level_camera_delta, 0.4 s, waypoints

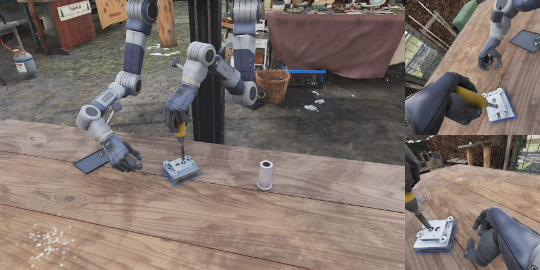R -229 593 766, 64 75 17, 25 0 -97, 11, tips 17 28 106, 18 65 108, 6 44 74, -10 40 66, -21 39 59. L -92 468 800, 6 100 1, 71 -5 70, 28, tips 17 -24 124, 24 -67 125, 6 -67 125, -11 -43 56, -22 -42 51. Base. Camera 662, -2 54 84, 100 4 0

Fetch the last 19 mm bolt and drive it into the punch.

R500500500500500500499t500501500i500500500m500500500r500500500l499500500 L500502500500500500485t502470489i498516495m500512495r500500500l501501501 B500500500
